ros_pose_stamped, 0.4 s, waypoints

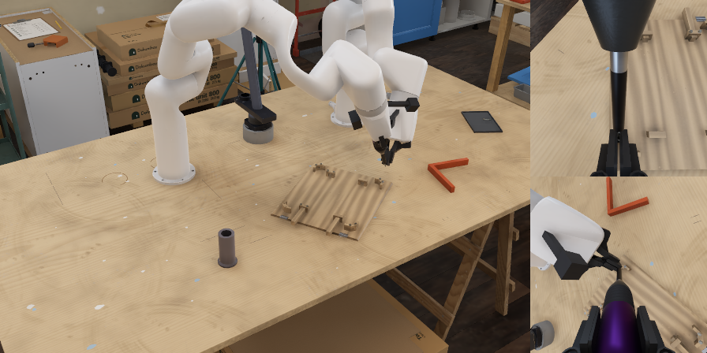R 518 35 242, -29 50 -81, 84 -28 -47, 35. L 456 141 111, 29 -50 -82, -87 -50 0, 2. Camera 1516 -924 983, -71 45 -54, 53 85 0
right_pose: {position: {x: 0.5176, y: 0.0351, z: 0.2423}, orientation: {x: -0.799, y: -0.519, z: -0.014, w: 0.305}}
right_gripper: {position: 0.0348}
left_pose: {position: {x: 0.4560, y: 0.1407, z: 0.1110}, orientation: {x: 0.825, y: -0.476, z: 0.262, w: 0.152}}
left_gripper: {position: 0.0018}

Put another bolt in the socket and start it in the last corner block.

right_pose: {position: {x: 0.5175, y: 0.0352, z: 0.2440}, orientation: {x: -0.798, y: -0.519, z: -0.014, w: 0.306}}
right_gripper: {position: 0.0005}
left_pose: {position: {x: 0.4560, y: 0.1407, z: 0.1110}, orientation: {x: 0.825, y: -0.479, z: 0.261, w: 0.147}}
left_gripper: {position: 0.0120}
